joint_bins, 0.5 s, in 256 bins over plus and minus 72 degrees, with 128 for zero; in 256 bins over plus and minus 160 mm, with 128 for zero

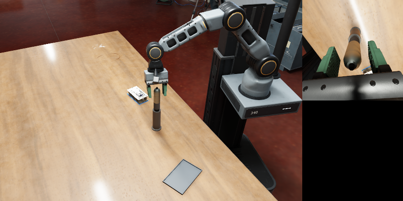R joints 88 34 83 17 64 84, 127 -518 214, 26 1 -96, 1 -100 -1, 56. Torso joints 474. Base. Camera 1090 -717 934, -78 14 -61, 18 98 0

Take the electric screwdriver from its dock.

128 130 130 129 124 127 44 128 128 128 128
